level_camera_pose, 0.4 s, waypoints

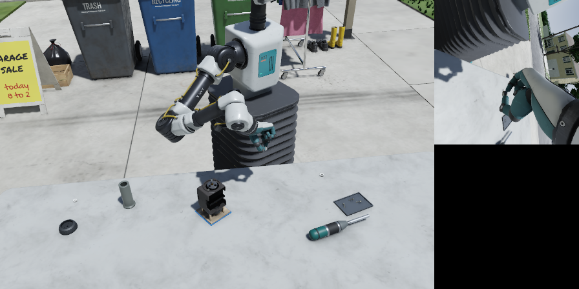R 133 811 1095, 38 91 -17, 42 0 91, 4, tips 18 33 107, 18 59 108, 6 45 65, -10 42 58, -21 41 53. Base. Camera 1750, -3 58 81, 100 6 0
R533703524538591483542500591004t500500500i500500500m500500500r500500500l500500500 B500500500

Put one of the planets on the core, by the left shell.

R533703524538591483542500591000t500503499i501497499r500499500 B479438519
